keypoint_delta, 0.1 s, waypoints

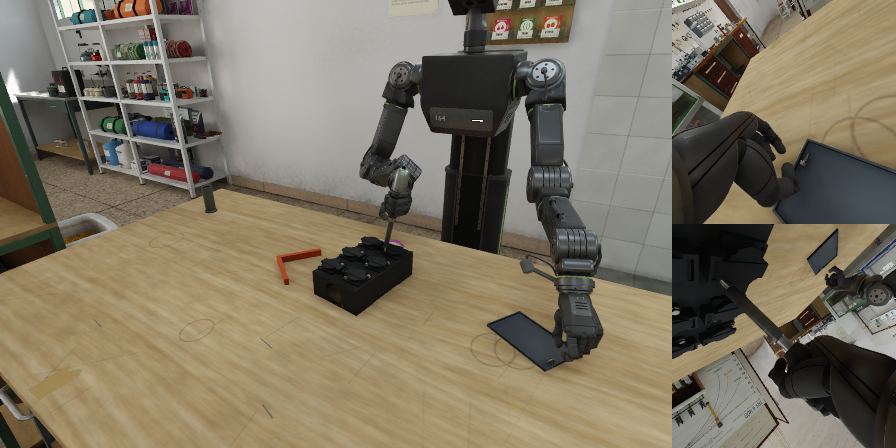R 86 371 870, -79 -3 -61, 57 32 -76, 0, tips 30 54 86, 17 30 58, 5 26 62, -7 23 59, -18 23 58. L 397 550 573, -7 100 1, 11 -1 99, 6, tips 14 -26 90, 15 -53 91, 6 -36 62, -9 -34 55, -18 -33 50. Base. Camera 577, -2 42 91, 100 5 0

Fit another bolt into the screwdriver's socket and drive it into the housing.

R500501500500502500500502500t499502499i501507489m500514487r499515486l499512478 L499500500502500496503500505t501500500i500501500m500500500r500500500l500500500 B500500500
